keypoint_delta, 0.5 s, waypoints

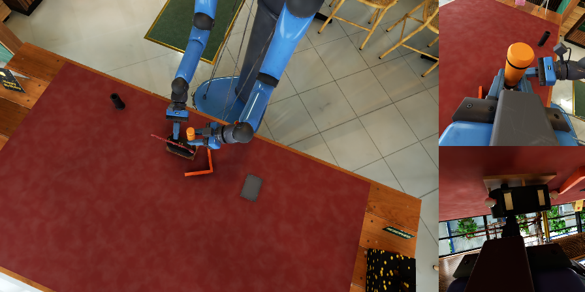R -121 1064 385, -8 49 -87, 100 1 -9, 0. L -43 940 335, -85 52 8, 9 1 100, 32. Base. Camera 1154, 7 95 31, 100 -7 0

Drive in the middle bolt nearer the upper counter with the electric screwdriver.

R500505500496504502505504501 L499491497498500473504501536 B500500500
